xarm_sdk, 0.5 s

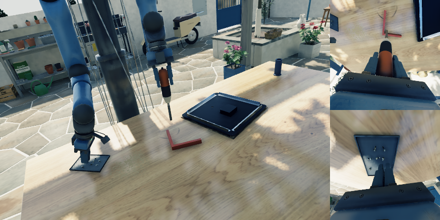R 412 -335 800, -16 -27 -95, 87 -50 0, 7. L 511 40 1045, 28 -11 -95, 38 93 1, 39. Base. Camera 1183 -272 1342, -80 35 -49, 47 87 -16
right.set_servo_cartesian([411.9, -335.3, 800.0, -179.9, 18.5, 60.1])
right.set_gripper_position(68)
left.set_servo_cartesian([510.9, 40.1, 1045.5, 179.5, 17.6, 157.7])
left.set_gripper_position(354)
base.move(0.0, 0.0, 0.0)

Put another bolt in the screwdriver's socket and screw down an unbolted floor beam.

right.set_servo_cartesian([408.7, -334.7, 779.8, -180.0, 18.1, 52.1])
right.set_gripper_position(79)
left.set_servo_cartesian([510.6, 40.1, 1046.7, 179.5, 17.6, 157.7])
left.set_gripper_position(266)
base.move(0.0, 0.1, 0.0)
